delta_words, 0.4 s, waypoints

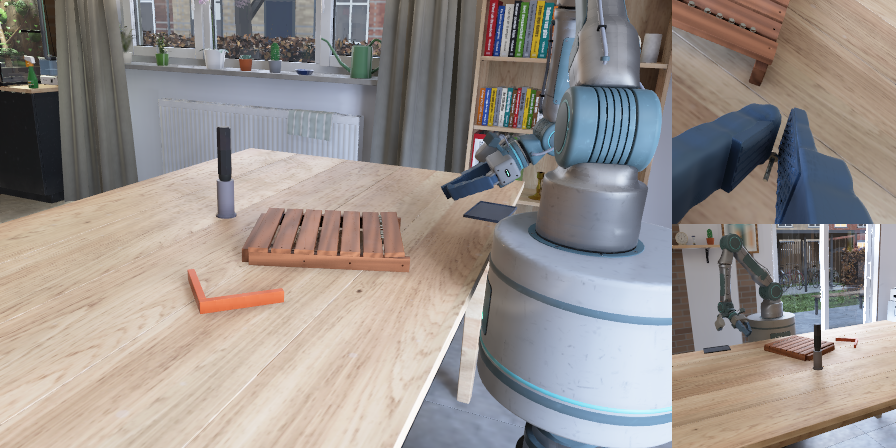R 263 319 1210, -84 54 8, 2 -10 99, 5. Base. Camera 405, 1 32 95, 100 -3 0

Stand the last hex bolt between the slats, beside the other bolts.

R left 52 down 1 near 66 tipnear 2 ccw 30 tipright 8 close 3
